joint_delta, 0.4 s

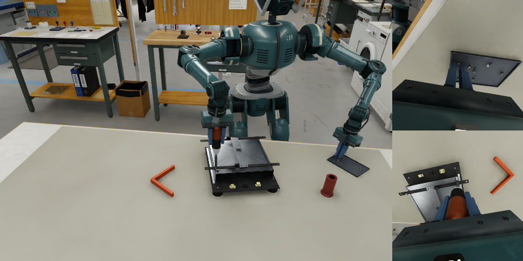R joints 98 46 -104 65 -81 85 18, 569 -363 223, -1 0 -100, 0 -100 0, 34. L joints 61 52 -89 93 76 -59 -27, 462 241 17, 8 -20 -98, 93 37 0, 8. Torso joints 414. Base. Camera 1438 -528 822, -84 9 -53, 11 99 -2

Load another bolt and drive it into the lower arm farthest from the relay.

R498497500494502503496466 L499499500498499502499492 B500500500
